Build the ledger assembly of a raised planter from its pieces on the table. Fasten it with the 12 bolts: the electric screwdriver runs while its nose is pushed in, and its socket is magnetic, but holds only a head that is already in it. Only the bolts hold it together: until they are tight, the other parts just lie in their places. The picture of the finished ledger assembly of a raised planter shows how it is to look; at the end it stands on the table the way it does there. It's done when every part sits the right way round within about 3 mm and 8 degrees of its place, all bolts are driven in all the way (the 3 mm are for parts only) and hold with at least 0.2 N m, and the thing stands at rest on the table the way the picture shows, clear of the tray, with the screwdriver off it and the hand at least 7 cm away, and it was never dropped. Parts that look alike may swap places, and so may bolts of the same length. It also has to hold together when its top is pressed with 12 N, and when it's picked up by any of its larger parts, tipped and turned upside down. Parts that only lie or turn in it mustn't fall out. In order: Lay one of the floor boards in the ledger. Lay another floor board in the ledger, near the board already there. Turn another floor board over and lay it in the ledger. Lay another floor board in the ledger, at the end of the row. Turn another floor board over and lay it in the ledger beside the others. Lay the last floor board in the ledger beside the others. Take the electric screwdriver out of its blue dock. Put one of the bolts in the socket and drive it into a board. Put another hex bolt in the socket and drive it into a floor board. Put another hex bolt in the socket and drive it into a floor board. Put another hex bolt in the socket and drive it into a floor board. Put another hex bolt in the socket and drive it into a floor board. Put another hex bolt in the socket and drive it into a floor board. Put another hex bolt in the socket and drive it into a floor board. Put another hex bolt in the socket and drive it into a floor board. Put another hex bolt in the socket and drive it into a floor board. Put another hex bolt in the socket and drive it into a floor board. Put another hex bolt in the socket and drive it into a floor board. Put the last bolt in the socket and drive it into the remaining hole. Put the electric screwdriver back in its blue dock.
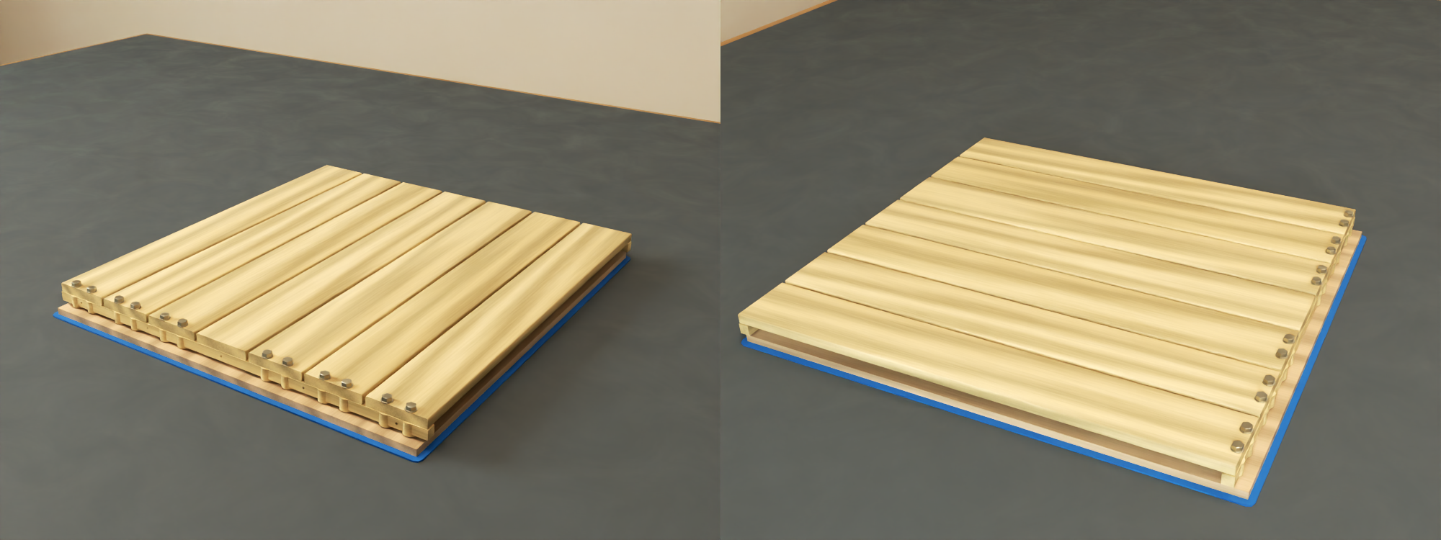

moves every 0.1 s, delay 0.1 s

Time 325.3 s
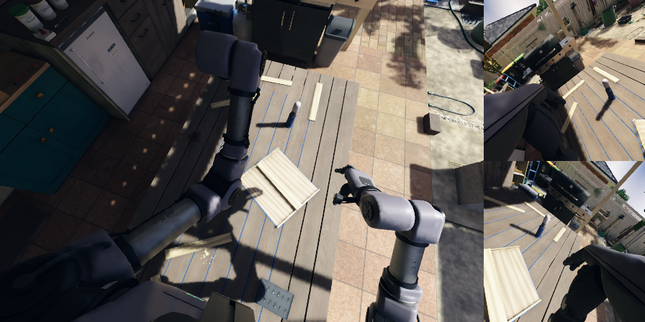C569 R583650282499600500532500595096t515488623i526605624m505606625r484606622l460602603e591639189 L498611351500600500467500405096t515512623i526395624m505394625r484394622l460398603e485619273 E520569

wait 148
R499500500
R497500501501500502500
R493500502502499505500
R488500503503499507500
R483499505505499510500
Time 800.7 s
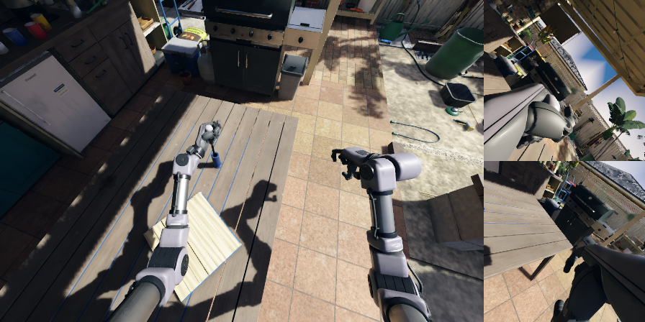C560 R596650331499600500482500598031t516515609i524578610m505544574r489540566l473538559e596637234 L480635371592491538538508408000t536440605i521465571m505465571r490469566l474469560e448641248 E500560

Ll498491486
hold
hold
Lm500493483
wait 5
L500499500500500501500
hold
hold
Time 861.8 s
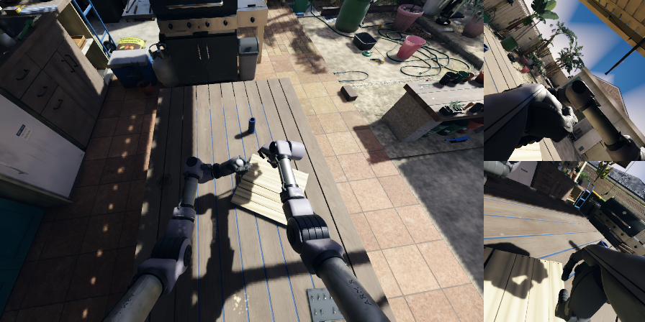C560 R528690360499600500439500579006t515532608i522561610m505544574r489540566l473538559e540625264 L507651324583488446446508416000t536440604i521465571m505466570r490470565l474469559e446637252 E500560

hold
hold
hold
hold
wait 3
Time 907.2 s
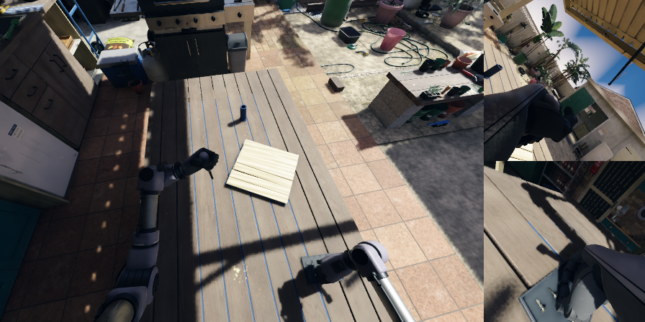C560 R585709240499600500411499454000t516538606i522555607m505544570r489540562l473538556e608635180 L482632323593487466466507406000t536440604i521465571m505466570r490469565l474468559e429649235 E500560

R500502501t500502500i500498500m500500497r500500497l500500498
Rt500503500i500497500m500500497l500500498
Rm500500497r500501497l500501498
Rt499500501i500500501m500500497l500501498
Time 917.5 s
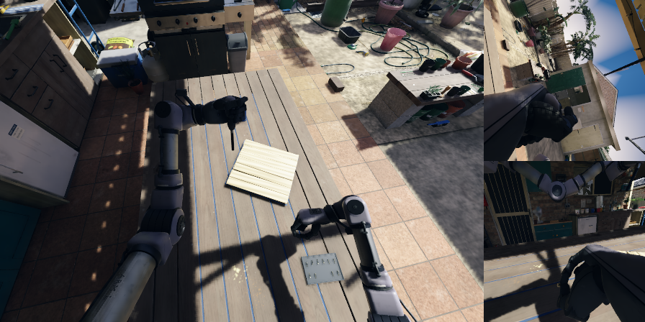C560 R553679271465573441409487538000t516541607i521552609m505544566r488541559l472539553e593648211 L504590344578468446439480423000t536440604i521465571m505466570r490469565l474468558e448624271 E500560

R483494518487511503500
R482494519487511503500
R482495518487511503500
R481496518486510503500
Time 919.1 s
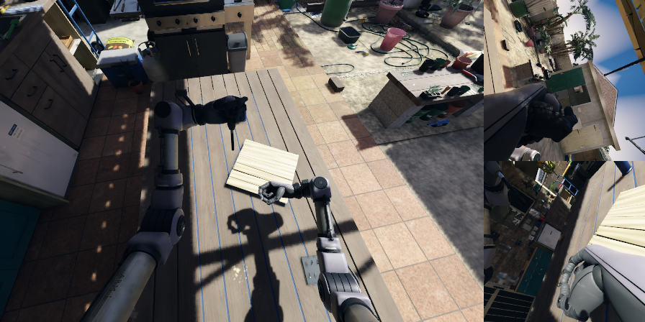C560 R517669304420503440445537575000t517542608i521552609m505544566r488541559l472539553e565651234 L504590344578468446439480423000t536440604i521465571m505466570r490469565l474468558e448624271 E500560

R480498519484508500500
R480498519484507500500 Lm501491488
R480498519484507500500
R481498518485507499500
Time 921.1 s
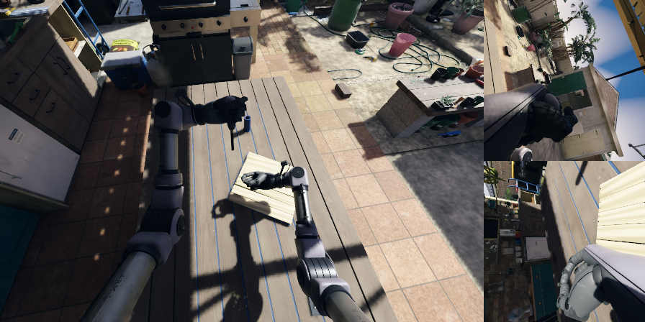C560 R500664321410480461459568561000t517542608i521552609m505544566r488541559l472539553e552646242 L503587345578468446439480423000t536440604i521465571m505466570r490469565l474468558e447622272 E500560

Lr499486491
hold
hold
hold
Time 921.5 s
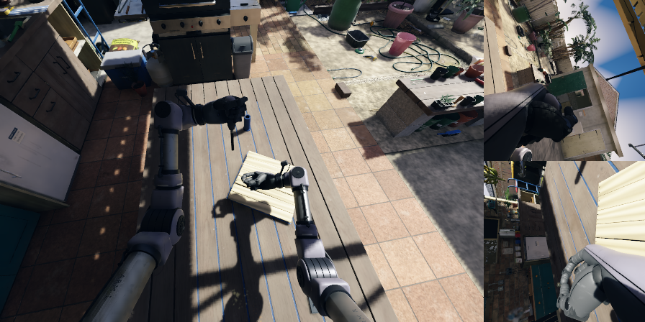C560 R499665321410480460458568560000t517542608i521552609m505544566r488541559l472539553e552647243 L502588346579468447440480423000t536440604i521465571m505466570r490469565l474468558e447623272 E500560

hold
hold
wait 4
Rt500502500 Lr499487490
Lr499487490
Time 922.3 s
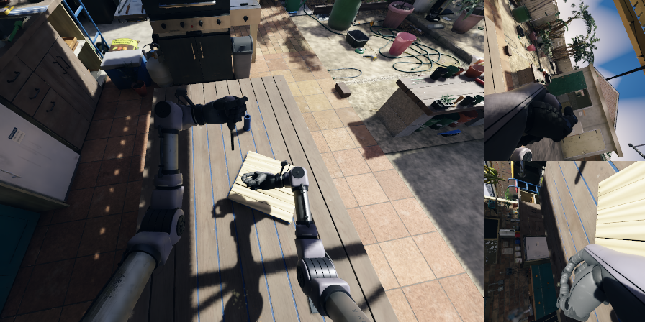C560 R499665321411480460458568560000t517542608i521552609m505544566r488541559l472539553e552647243 L502588346579468447440480423000t536440604i521465571m505466570r490469565l474468558e447623272 E500560

Lm501492487r499487490
hold
hold
Lm501491487
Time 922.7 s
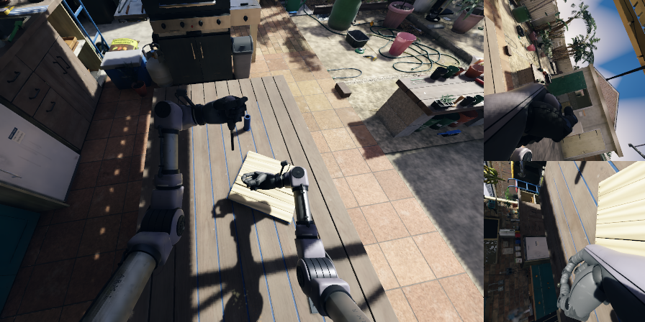C560 R499665321410480460458568560000t516542608i521552609m505544566r488541559l472539553e552647243 L502588346579468447440480423000t536440604i521465571m505466570r490469565l474468558e447623272 E500560

Lm501491487l498491491
Lm501491487
Lm501491487
Lm501491487
Lm501491487
Lm501491487
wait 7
Ll498491490
hold
hold
Rt501502499 Lm501491488
Lm501491488
Lm501491488
hold
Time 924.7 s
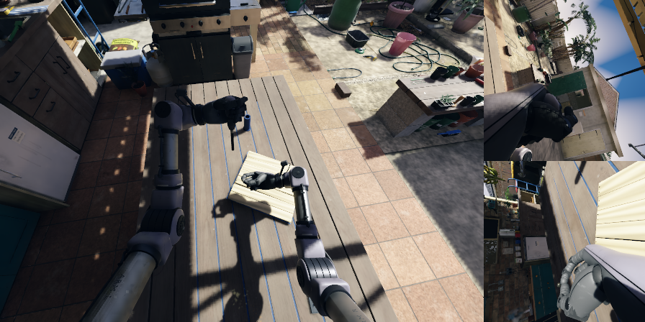C560 R499665321410480460458568560000t516542608i521552609m505544566r488541559l472539553e552647243 L502588346579468447440480423000t536440604i521465571m505466570r490469565l474468558e447623272 E500560

hold
hold
hold
hold
hold
Li501491485
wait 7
Lm501492487
hold
hold
hold
Lm501491487
Lm501491487l499491489
Lm501491487
hold
Lm501491487
Lm501491487
Lm501491487
Lm501491487
Lm501491487
Lm501491487
Lm501491487
Lm501491487
Lm501491487
Lm501491487
Lm501491487l498491490
Lm501491487
Lm501491487
hold
hold
hold
hold
Lr499486491
hold
hold
hold
Lr499487491
hold
R498498503 L501504499
R493493511 L503515497
R488489518501500500500 L505524496
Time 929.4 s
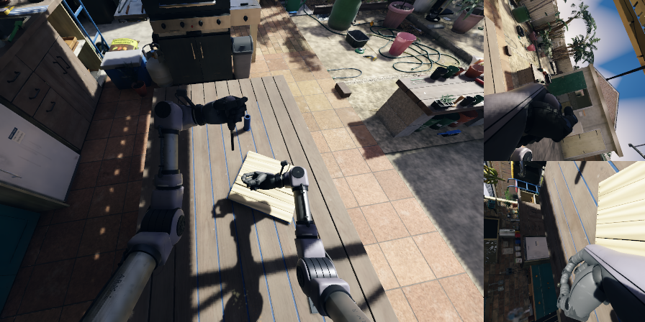C560 R499665322410480460458568560000t516542608i521552609m505544566r488541559l472539553e551647243 L502589346579468447440480423000t536440604i521465571m505466570r490469565l474468558e447623272 E500560

R487488520 L505529495
R488487518501500500500 L505529494r499487490
R492486515 L505529493
R497489509 L504521494
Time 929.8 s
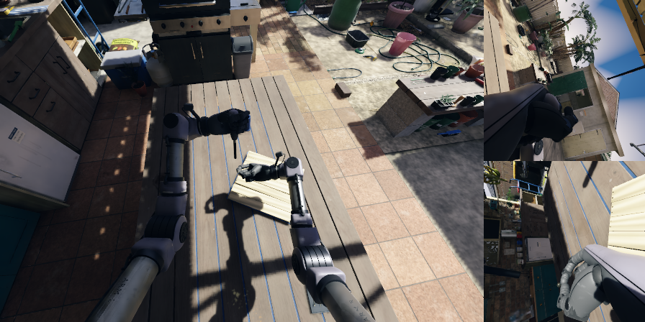C560 R493660330411480459458567561000t516542608i521552609m505544566r488541559l472539553e548642251 L504601343579468447440480423000t536440604i521465571m505466570r490469565l474468558e448627268 E500560

R499494504500501500500 L502511497m501491488
Li501491485m501491488l498491491
Li501491485m501491488
R500500500
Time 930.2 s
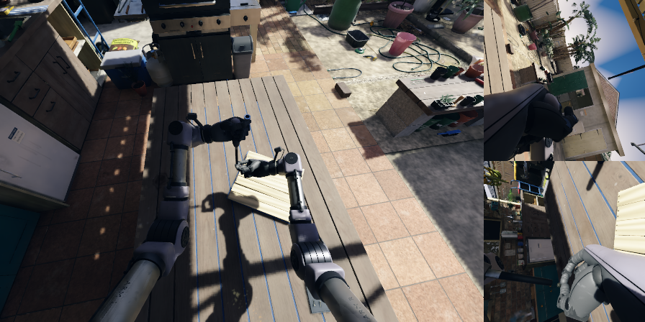C560 R492657332410481460458567561000t516542608i521552609m505544566r488541559l472539553e547641253 L505607342579468447440480423000t536440604i521465571m505466570r490469565l474468558e449629266 E500560

Lm501491487
hold
hold
hold
hold
hold
hold
hold
hold
hold
Ll499491490
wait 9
Lm501492487
Lm501492487
hold
Li501491485m501491487
Li501491485m501491487
Li501491485m501491487
Li501491485m501491487
Li501491485m501491487
Li501491485m501491487
Li501491485m501491487
Li501491485m501491487
Li501491485m501491487l499491489
Li501491485m501491487
Li501491485m501491487
Li501491485m501491487
Li501491485m501491487
Li501491485m501491487
Li501491485m501491487
Li501491485m501491487
Li501491485
Li501491485
Li501491485
Li501491485
Li501491485m501491488l499491490
Li501491485m501491488
Li501491485
Li501491485m501491487
Li501491485m501491487
Li501491485m501491487
R500499501 Li501491485
R500497502 Li501491485
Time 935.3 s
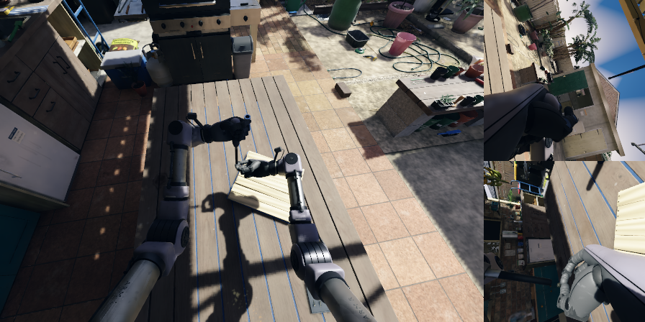C560 R492657332410481460458567561000t516542608i521552609m505544566r488541559l472539553e547641253 L505607342579468447440480423000t536440604i521465571m505466570r490469565l474468558e449629266 E500560

R500495503 Li501491485
R500494503 Li501491485m501491488
R500495503 Li501491485m501491488
Li501491485
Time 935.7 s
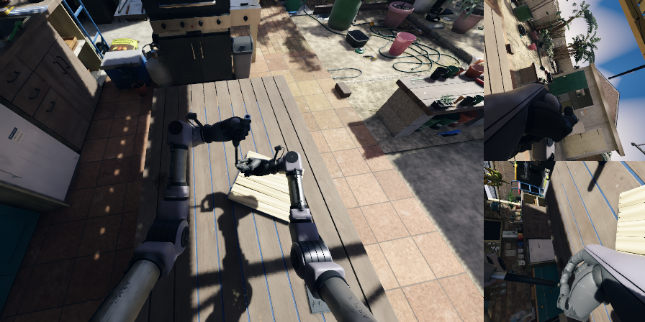C560 R492655333410481460458567561000t516542608i521552609m505544566r488541559l472539553e547640254 L505607342579468447440480423000t536440604i521465571m505466570r490469565l474468558e449629266 E500560

Li501491485m501491487
Li501491485m501491487
Li501491485m501491487
Li501491485r499486491
Li501491485
Li501491485
R500499500 Li501491485m501491487r499487491
Li501491485m501491487
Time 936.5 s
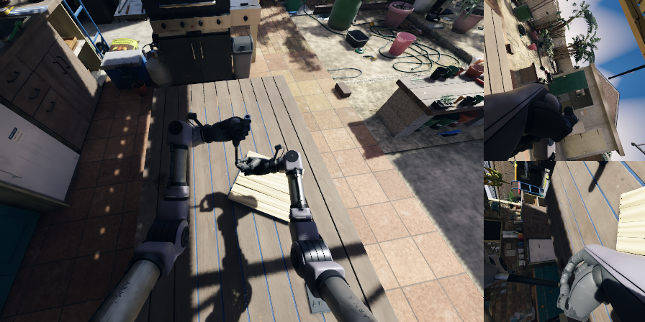C560 R492654333410481460458567561000t516542608i521552609m505544566r488541559l472539553e547640254 L505607342579468447440480423000t536440604i521465571m505466570r490469565l474468558e449629266 E500560

Li501491485m501491487l498491491
Li501491485m501491487
Li501491485m501491487
R500499501 Li501491485m501491487
R499498502 Li501491485m501491487r499487490
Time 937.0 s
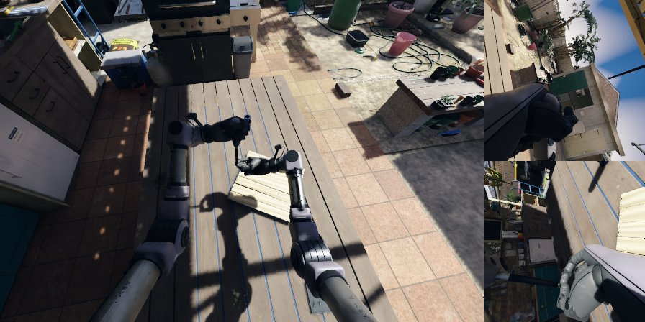C560 R492654333410481460458567561000t516542608i521552609m505544566r488541559l472539553e547640254 L505607342579468447440480423000t536440604i521465571m505466570r490469565l474468559e449629266 E500560

R499498502 Li501491485m501491487r499487490
R500498501 Lm501491487r499487490
Lm501491487r499487490
Lm501491487r499487490
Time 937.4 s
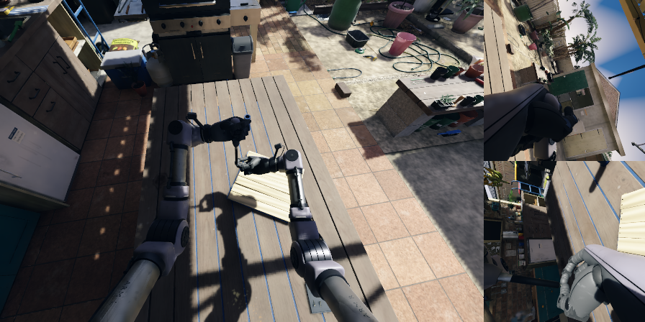C560 R492653334410481460458567561000t516542607i521552609m505544566r488541559l472539553e547640255 L505607342579468447440480423000t536440604i521465571m505466570r490469565l474468558e449629266 E500560

Lm501491487r499487490
Lm501491487l499491490
Lm501491487
Lm501491487
Lm501491487
Lm501491487
Lm501491487
Lm501491487
Lm501491487
Lm501491487
Lm501491487
Lm501491487
Lm501491487
Lm501491487
Lm501491487
Lm501491487
Lm501491487
Lm501491487
Lm501491487
Lm501491487l499491489
Lm501491487
Lm501491487
Lm501491487
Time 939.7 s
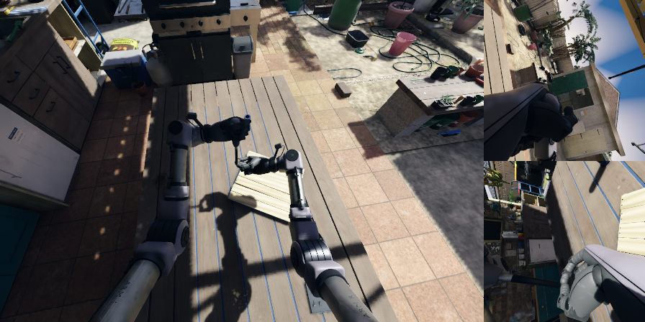C560 R492653334410481460458567561000t516542607i521552609m505544566r488541559l472539553e547640255 L505607342579468447440480423000t536440604i521465571m505466570r490469565l474468558e449629266 E500560

Lm501491487r499487491
Lm501491487
Lm501491487
Lm501491487
Lm501491487
Li501492485m501491487
R500501500t501502500i500497498 Lm501491487
Rt500501500i500499499 Lm501491487l499491490
Rt500499500i500501500 Lm501491487
Lm501491487
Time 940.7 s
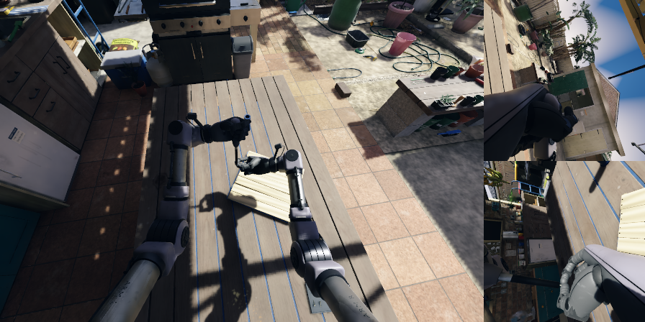C560 R492654334410481460458567561000t516542608i521552609m505544566r488541559l472539553e547640255 L505607342579468447440480423000t536440604i521465571m505466570r490469565l474468558e449629266 E500560

Rt500498500i500501500 Lm501491487
Ri500501500 Lm501491487r499487490
Rt500497500i500503500 Lm501491487r499487490
Rt500495500i501505500m500500503r500499503l500499502 Lm501491487r499487490
Rm500499505r500499505l500499504 Lm501491487
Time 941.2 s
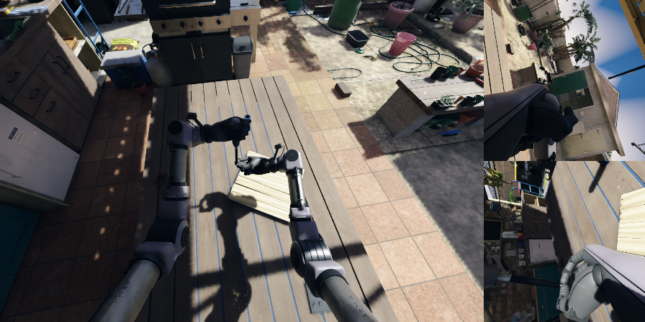C560 R492654334410481460458567561000t516539608i521554609m505544566r488541559l472539553e547640255 L505607342579468447440480423000t536440604i521465571m505466570r490469565l474468558e449629266 E500560

Rt499496501m500500506r500499505l500499504 Lm501491487
Rt499498501m500500505r500500504l500499504 Lm501491487
R503502502t499497501i500503501r500500503 Lm501491487
R508504503t500497500m500500502 Lm501491487r499487491
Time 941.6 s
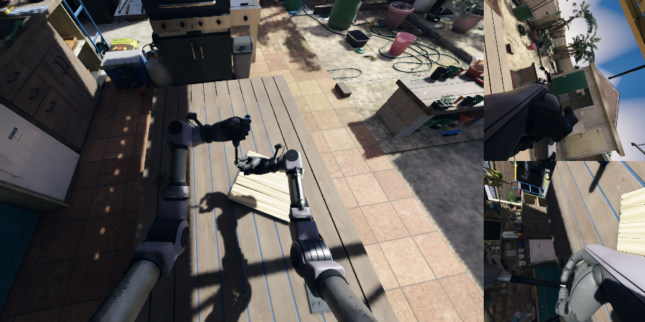C560 R492654334410481460458567561002t516535608i522558609m505544572r489540564l473538557e547640255 L505607342579468447440480423000t536440604i521465571m505466570r490469565l474468558e449629266 E500560

R521506502l500500501 Lm501491488
R533508500501499499500i500501500 Lm501491488
R536510503504498496500 Lm501491487
R533511507508496493500 L500501500m501491487
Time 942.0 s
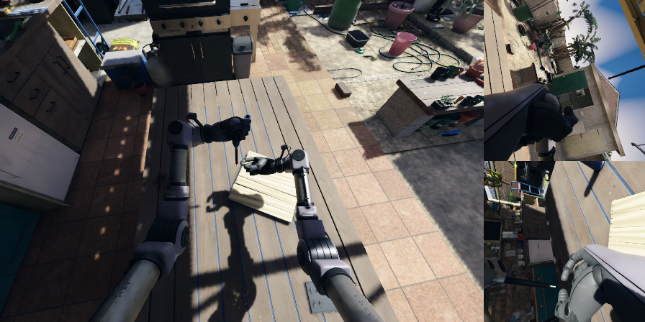C560 R503657334410483459459567562006t515532608i522561610m505544574r489540566l473538559e556639257 L505607342579468447440480423000t536440604i521465571m505466570r490469565l474468558e449629266 E500560

R524510510511495491500 L501513499504497501500m501491487
R515509511512494489500 L502528498509493502500m501491487
R510509511513494488500 L502539495512490502500m501491487
R507508512513494488500 L503544494513488502500m501491487
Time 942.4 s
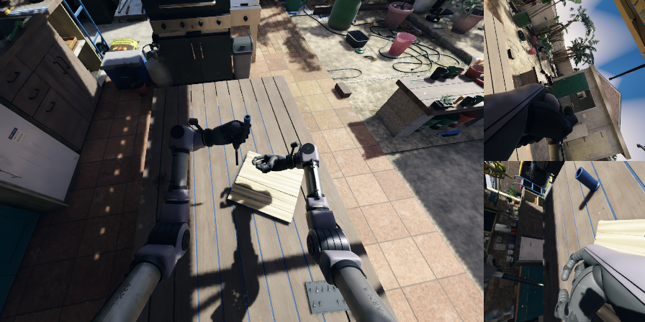C560 R512662338412500452462562568006t515532608i522561610m505544574r489540566l473538559e558634263 L505613341582472449444485418000t536440604i521465571m505466570r490469565l474468558e449632263 E500560

R506508512513494488500 L503547493514487503500m501491487r499487490
R506508511513494488500 L502547493513488503500m501491487r499487490
R506508511513494488500 L501544495511490502500m501491487r499487490
R506507511513494489500 L501539497508493501500m501491487l498491491
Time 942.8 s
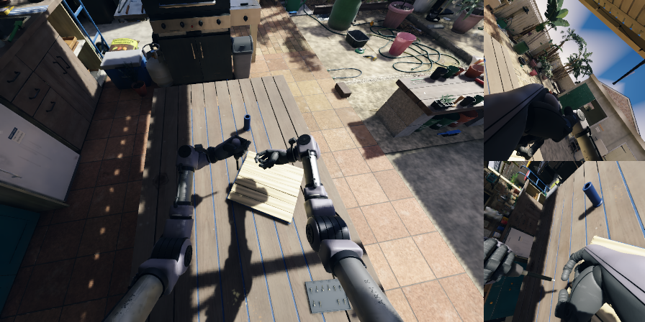C560 R515667343419525447466554577006t515532608i522561610m505544574r489540566l473538559e557628269 L507634339591485461460501408000t536440604i521465571m505466570r490469565l474468558e450640254 E500560

R507507512513494488500 L501535498505496502500m501491488
R507509511513495488500 L500529500m501491488r499487491
R506509510512495489500 L500517501m501491487
R505508510513494489500 Lm501491487
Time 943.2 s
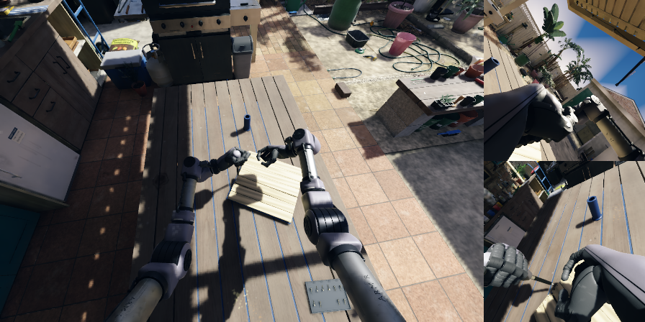C560 R519671348430548447467544584006t515532608i522561610m505544574r489540566l473538559e554623273 L507650338593489466467508406000t536440604i521465571m505466570r490469565l474468558e450640253 E500560

R505507511513494488500 Lm501491487
R506509510513494488500 L500500500m501491487r499487490
R505508509513494489500 Lm501491487r499487490
R505508509513495488500 Lm501491487r499487490
